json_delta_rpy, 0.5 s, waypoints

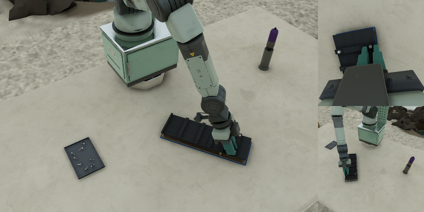R 547 34 44, 32 23 -92, 57 -82 0, 14. Camera 944 -500 898, -59 36 -72, 53 85 -1

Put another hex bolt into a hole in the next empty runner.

{"arm": {"position": {"x": -0.9, "y": -1.8, "z": 7.6}}}
